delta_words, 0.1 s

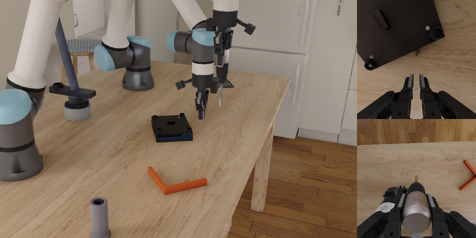R 148 355 1325, 0 100 0, -38 0 -92, 37. L 99 590 1433, 2 100 -4, 26 4 96, 11. Camera 658, 1 39 92, 100 -2 0

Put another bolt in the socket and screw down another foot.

R up 1 tipaway 0 close 10 L left 2 down 2 near 3 tipnear 1 cw 1 tipright 2
